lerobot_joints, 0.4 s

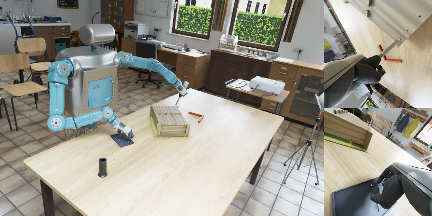R joints 26 25 -55 115 12 -68 49, 401 -20 18, -7 23 -97, 95 31 0, 4, tips 18 33 107, 18 61 108, 6 44 74. L joints 45 75 -44 110 26 -89 -10, 451 571 206, -16 89 -42, -86 9 50, 0, tips 37 -65 102, 20 -34 72, 5 -34 71. Torso joints 290. Base. Camera 1308 -997 841, -51 76 -40, 80 59 10
{"right_j1.pos": 26.1, "right_j2.pos": 24.7, "right_j3.pos": -55.1, "right_j4.pos": 115.1, "right_j5.pos": 12.4, "right_j6.pos": -68.3, "right_j7.pos": 49.3, "right_grip.pos": 4, "right_thumb_x.pos": 17.5, "right_thumb_y.pos": 33.2, "right_thumb_z.pos": 106.6, "right_index_x.pos": 18.3, "right_index_y.pos": 60.9, "right_index_z.pos": 108.0, "right_middle_x.pos": 6.3, "right_middle_y.pos": 43.8, "right_middle_z.pos": 74.2, "left_j1.pos": 44.9, "left_j2.pos": 75.3, "left_j3.pos": -43.8, "left_j4.pos": 110.5, "left_j5.pos": 26.3, "left_j6.pos": -88.5, "left_j7.pos": -10.5, "left_grip.pos": 0, "left_thumb_x.pos": 36.7, "left_thumb_y.pos": -65.1, "left_thumb_z.pos": 102.2, "left_index_x.pos": 19.5, "left_index_y.pos": -34.3, "left_index_z.pos": 72.2, "left_middle_x.pos": 5.5, "left_middle_y.pos": -34.3, "left_middle_z.pos": 71.0, "t1.pos": 289.6, "forward.pos": 0.0, "left.pos": 0.0, "turn_left.pos": 0.0}

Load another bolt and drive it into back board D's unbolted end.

{"right_j1.pos": 26.1, "right_j2.pos": 24.8, "right_j3.pos": -55.1, "right_j4.pos": 115.1, "right_j5.pos": 12.4, "right_j6.pos": -68.3, "right_j7.pos": 49.3, "right_grip.pos": 4, "right_thumb_x.pos": 17.6, "right_thumb_y.pos": 33.7, "right_thumb_z.pos": 106.7, "right_index_x.pos": 18.3, "right_index_y.pos": 60.8, "right_index_z.pos": 107.9, "right_middle_x.pos": 6.3, "right_middle_y.pos": 43.9, "right_middle_z.pos": 74.4, "left_j1.pos": 44.7, "left_j2.pos": 75.3, "left_j3.pos": -43.8, "left_j4.pos": 110.5, "left_j5.pos": 26.4, "left_j6.pos": -88.4, "left_j7.pos": -10.2, "left_grip.pos": 0, "left_thumb_x.pos": 33.6, "left_thumb_y.pos": -69.2, "left_thumb_z.pos": 100.0, "left_index_x.pos": 22.4, "left_index_y.pos": -44.3, "left_index_z.pos": 55.2, "left_middle_x.pos": 5.6, "left_middle_y.pos": -42.4, "left_middle_z.pos": 54.1, "t1.pos": 289.6, "forward.pos": 0.0, "left.pos": -0.2, "turn_left.pos": 0.0}
